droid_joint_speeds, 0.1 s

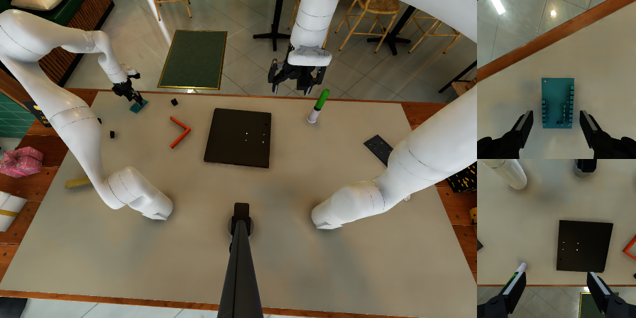R joints 16 7 -21 87 2 87 143, 353 -130 381, 0 0 -100, 0 100 0, 85. L joints -37 56 -24 72 24 56 36, 592 584 42, 0 0 -100, -43 -90 0, 68. Camera -98 3 805, 45 2 -89, 5 -100 0

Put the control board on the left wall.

[0.00, 0.00, 0.00, 0.00, 0.00, 0.00, 0.00, 0.00, 0.01, 0.07, 0.00, 0.06, 0.06, -0.12, -0.07, 0.20]
